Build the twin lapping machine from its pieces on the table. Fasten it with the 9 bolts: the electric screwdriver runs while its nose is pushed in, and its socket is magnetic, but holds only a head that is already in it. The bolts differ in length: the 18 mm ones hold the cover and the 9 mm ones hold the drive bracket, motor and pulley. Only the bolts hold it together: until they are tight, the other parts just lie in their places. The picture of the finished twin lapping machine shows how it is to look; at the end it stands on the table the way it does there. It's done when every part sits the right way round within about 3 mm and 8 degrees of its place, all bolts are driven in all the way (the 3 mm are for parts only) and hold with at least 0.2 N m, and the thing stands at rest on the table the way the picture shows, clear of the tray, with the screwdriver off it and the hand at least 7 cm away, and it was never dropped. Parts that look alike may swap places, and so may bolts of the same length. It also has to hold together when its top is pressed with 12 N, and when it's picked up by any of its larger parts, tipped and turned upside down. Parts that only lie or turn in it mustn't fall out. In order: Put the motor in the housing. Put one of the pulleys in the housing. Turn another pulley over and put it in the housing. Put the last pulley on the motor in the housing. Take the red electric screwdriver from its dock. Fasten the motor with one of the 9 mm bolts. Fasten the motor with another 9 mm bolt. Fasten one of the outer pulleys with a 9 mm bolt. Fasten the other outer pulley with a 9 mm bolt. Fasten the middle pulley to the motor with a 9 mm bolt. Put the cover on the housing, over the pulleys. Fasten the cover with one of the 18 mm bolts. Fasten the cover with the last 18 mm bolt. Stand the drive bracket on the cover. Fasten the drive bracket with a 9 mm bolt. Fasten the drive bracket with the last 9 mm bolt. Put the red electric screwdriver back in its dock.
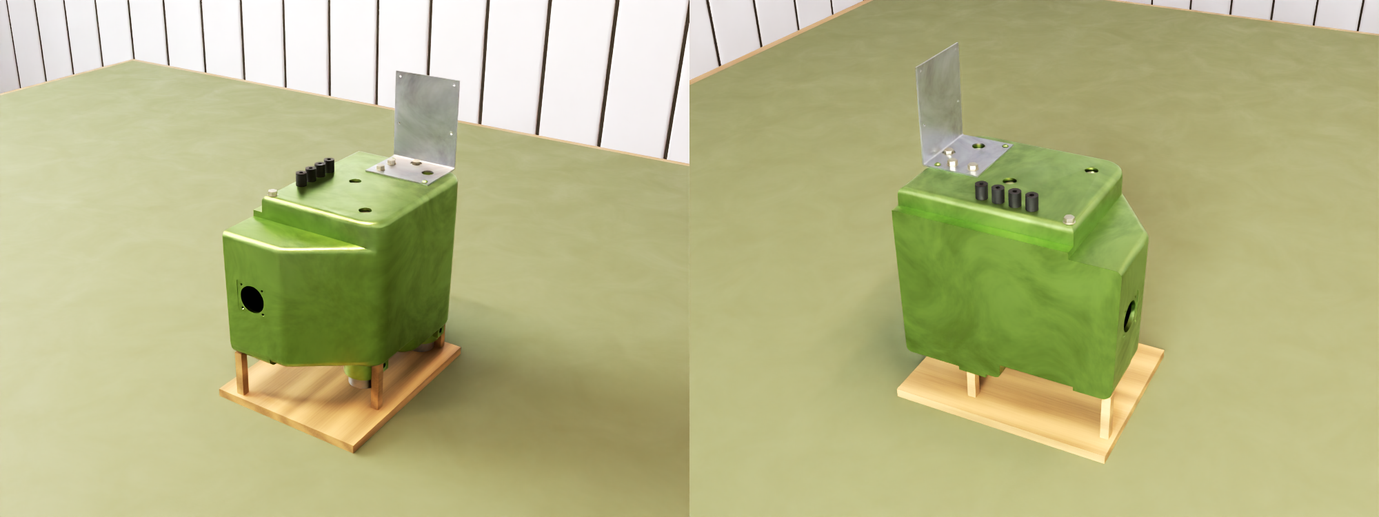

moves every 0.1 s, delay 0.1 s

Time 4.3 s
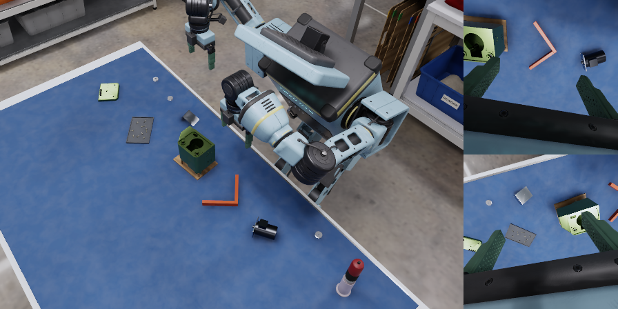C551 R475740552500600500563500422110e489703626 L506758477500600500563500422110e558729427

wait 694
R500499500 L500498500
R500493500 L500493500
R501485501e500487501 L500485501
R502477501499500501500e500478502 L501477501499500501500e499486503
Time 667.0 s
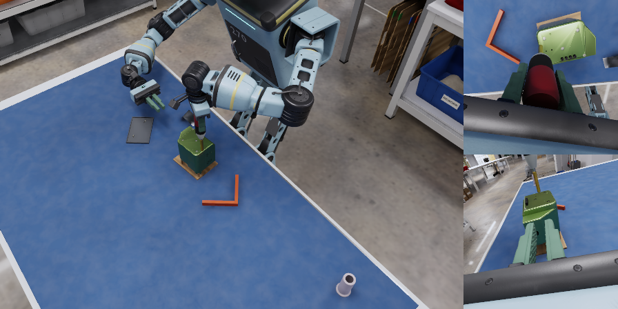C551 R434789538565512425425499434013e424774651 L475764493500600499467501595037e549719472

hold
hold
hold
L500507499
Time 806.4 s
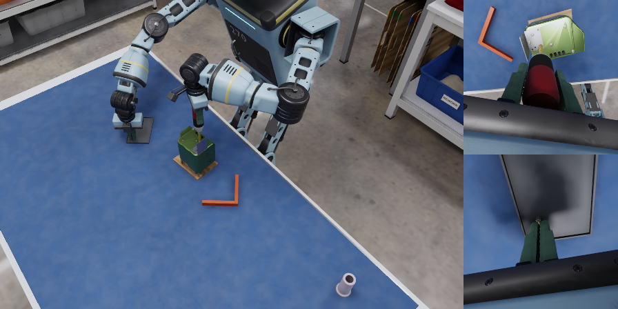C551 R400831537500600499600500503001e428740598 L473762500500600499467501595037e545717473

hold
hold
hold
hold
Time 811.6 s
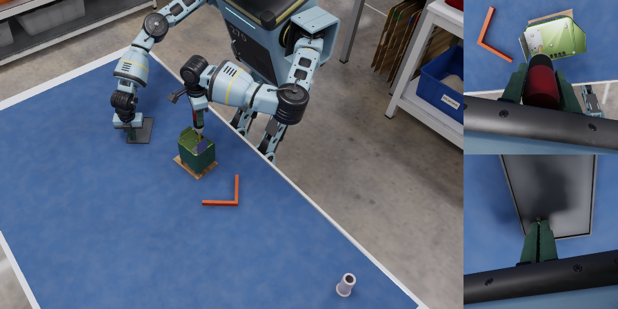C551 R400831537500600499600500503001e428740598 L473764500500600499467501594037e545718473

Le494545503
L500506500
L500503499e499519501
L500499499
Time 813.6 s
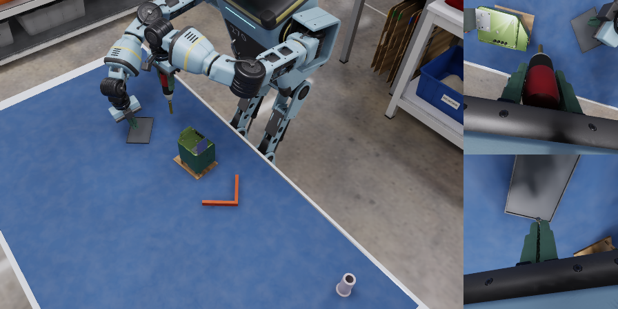C551 R406813537523597500581481555001e423732602 L445748527500600499426501567037e512708493

R508486501498482493500 L495497503
R508485501497483493500 L499498501
R507485500496484493500
R507485499494484493500
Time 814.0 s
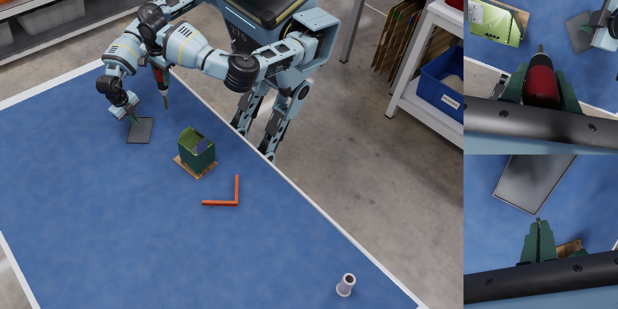C551 R409807537532595503562476575001e424731601 L441746529500600500422501563037e509707497

R507486499493484493500
R506486499492484493500
R507487499492485493500
R507487500492485493500
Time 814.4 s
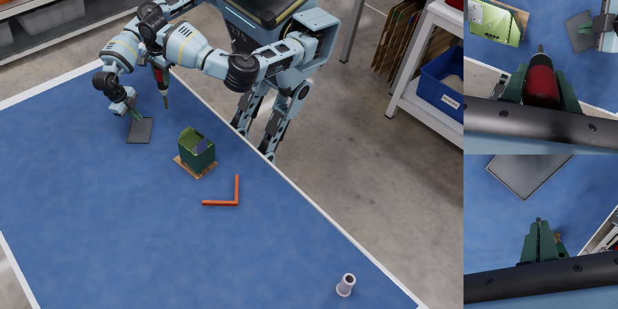C551 R412800536541591503540480590001e424731601 L441746529500600500423501563037e509707497

R507488500491485493500
R507491500490485493500
R507495500490486493500
R507498499489487493500
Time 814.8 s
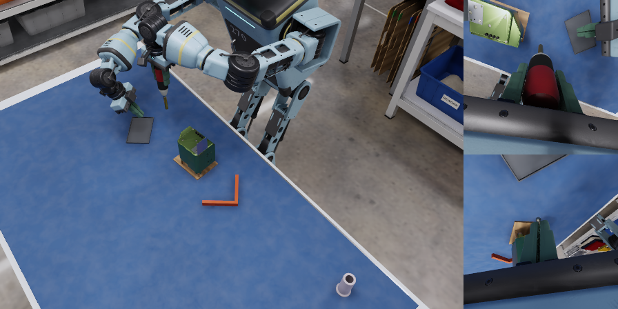C551 R415795536550586501516489598001e424730602 L441746529500600500423501563037e509707497

R507499499489487493500
R507499499488487494500
R508499499488487495500
R507499499487488495500
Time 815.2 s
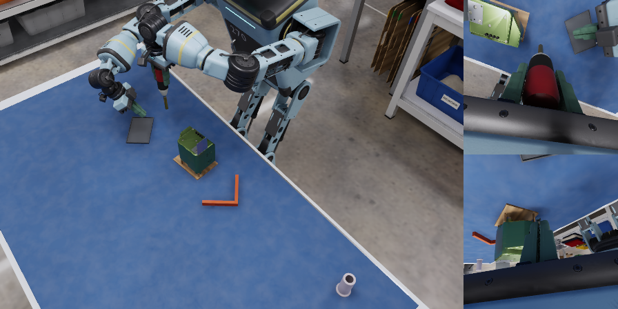C551 R418794536559581498496505600001e424733602 L441746529500600500423501563037e509707497

R507499498486488495500
R506499498486489495500
R506499498486489496500
R507499498486489496500
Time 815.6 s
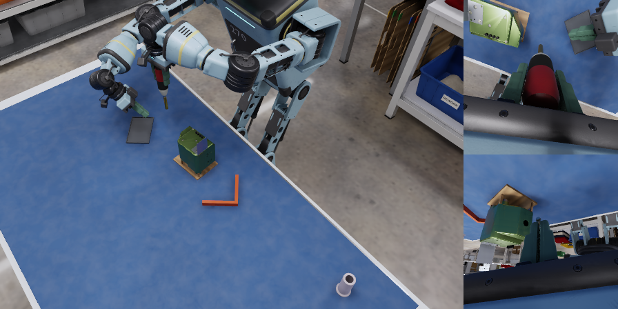C551 R421794536565575493480526594001e423735604 L441746529500600500423501563037e509707497

R507499499485489496500
R507499499485490496500
R506499499485491497500
R506499499484491497500
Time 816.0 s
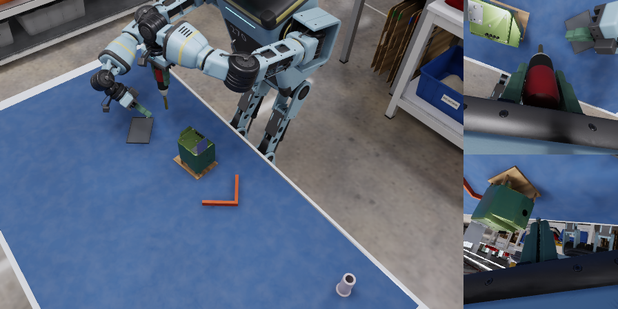C551 R423793535571569488468547582001e421738607 L441746529500600500423501563037e509707497

R507499499483491497500
R506498499483492498500
R506498498483492499500
R506498499483492499500
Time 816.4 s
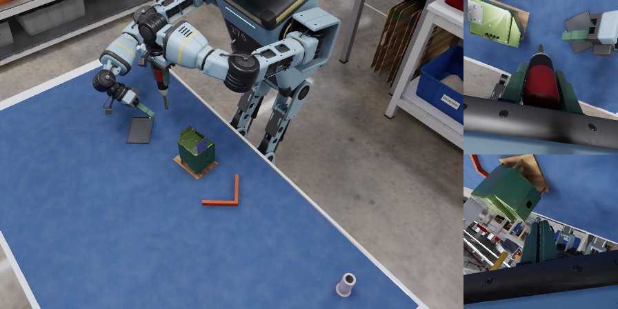C551 R426793535576563482460567563001e420741611 L441746529500600500423501563037e509707497

R507499498483493499500
R506499498483494500500
R506498498483494501500
R506498498483494501500
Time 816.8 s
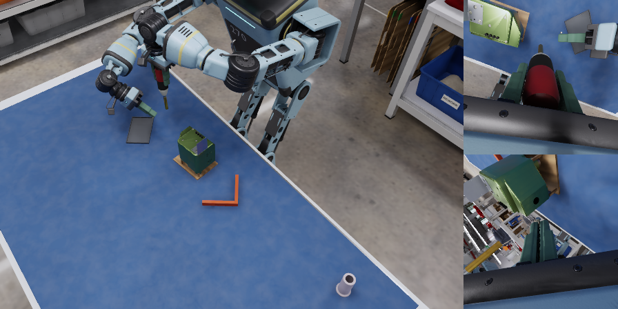C551 R429793534579556475455580540001e418745615 L441746529500600500423501563037e509707497

R505499498482495501500
R505499499482495501500
R505499499482495502500
R505499498482496503500
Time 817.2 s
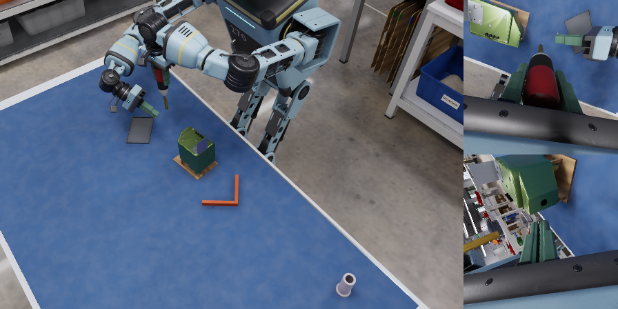C551 R431792533580550467451586513001e417748620 L441746529500600500423501563037e509707497

R506500498482497504500e496507513
R505499499482497504500
R505499500483497504500
R505498499483497505500
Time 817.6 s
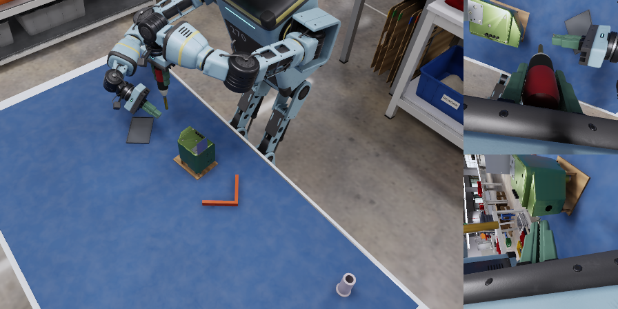C551 R433792533580544459447584487001e416752625 L441746529501600500423501563037e509708497

R506499498483497506500
R505499498483498506500
R505499498483499507500
R505499498483500509500
